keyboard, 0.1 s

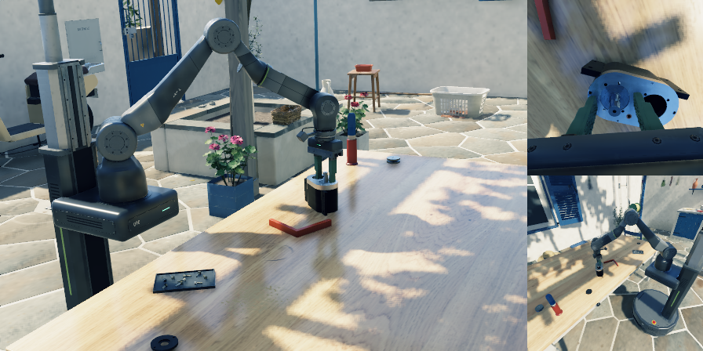R 165 574 1844, -1 100 0, -62 0 78, 49. Base. Camera 1441, -1 29 96, 100 5 0

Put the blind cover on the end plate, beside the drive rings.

> r11 w4 q1 z20
